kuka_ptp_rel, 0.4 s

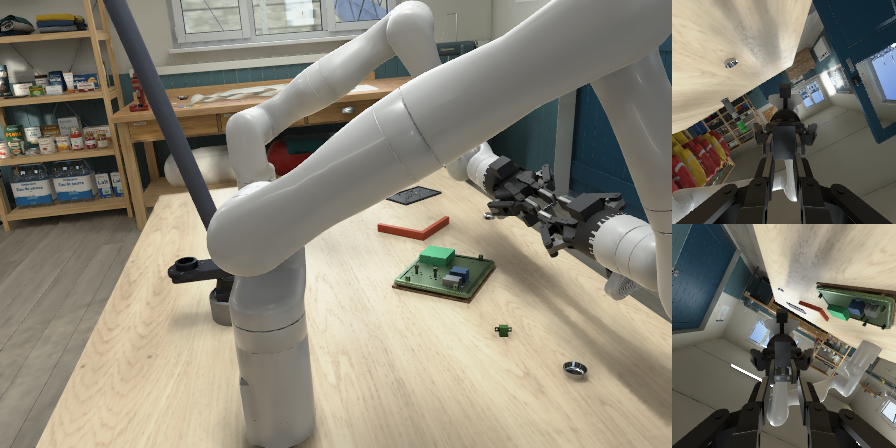R joints -20 60 -2 95 -71 94 6, 529 -183 957, 0 100 -5, -87 -3 -50, 30. L joints 26 62 15 97 -112 94 4, 529 -118 957, 0 -100 0, 87 0 50, 20. Camera 70 -945 1265, 12 93 -34, 99 -16 -7

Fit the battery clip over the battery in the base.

R: PTP_REL {A1 3.65, A2 -10.16, A3 6.05, A4 1.98, A5 4.58, A6 -6.08, A7 -5.99}
L: PTP_REL {A1 1.92, A2 -5.97, A3 4.61, A4 5.15, A5 4.97, A6 -5.35, A7 -0.84}
L: GRIP(14.3)
